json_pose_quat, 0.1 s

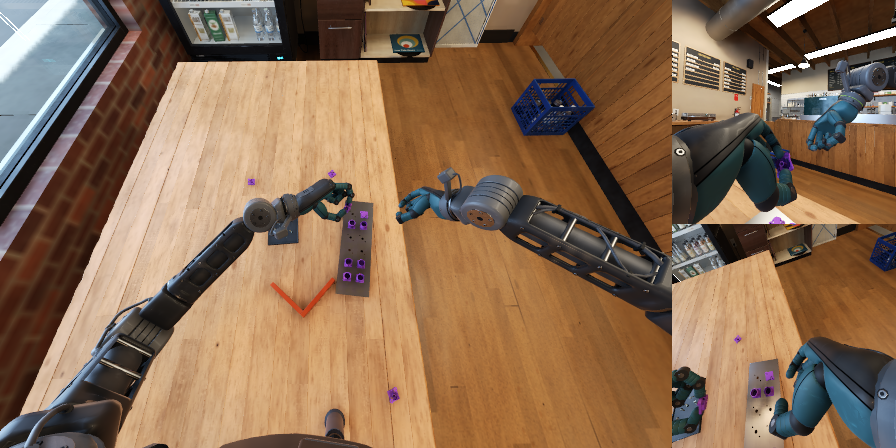R 513 -113 164, -18 70 -70, 85 -25 -47, 20, tips 16 23 106, 17 71 107, 6 43 74, -10 40 66. L 512 9 163, 2 -80 -59, -75 38 -54, 9, tips 17 -30 107, 18 -62 107, 6 -45 63, -10 -43 56. Base. Head 7 65. Camera 220 7 684, 42 5 -91, 12 -99 0
{"right": {"position": [0.513, -0.113, 0.164], "rotation": [0.371, -0.782, -0.487, -0.118], "gripper": 0.020, "thumb": [0.016, 0.023, 0.106], "index": [0.017, 0.071, 0.107], "middle": [0.006, 0.043, 0.074], "ring": [-0.010, 0.040, 0.066]}, "left": {"position": [0.512, 0.009, 0.163], "rotation": [0.178, 0.374, -0.811, 0.414], "gripper": 0.009, "thumb": [0.017, -0.030, 0.107], "index": [0.018, -0.062, 0.107], "middle": [0.006, -0.045, 0.063], "ring": [-0.010, -0.043, 0.056]}, "base": [0.000, 0.000, 0.000], "head": [0.123, 1.135]}

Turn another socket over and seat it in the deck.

{"right": {"position": [0.516, -0.109, 0.168], "rotation": [0.439, -0.767, -0.447, -0.140], "gripper": 0.019, "thumb": [0.016, 0.022, 0.106], "index": [0.017, 0.070, 0.107]}, "left": {"position": [0.514, 0.001, 0.166], "rotation": [0.199, 0.368, -0.781, 0.464], "gripper": 0.000, "thumb": [0.018, -0.032, 0.105], "index": [0.019, -0.058, 0.106], "middle": [0.006, -0.044, 0.063]}}
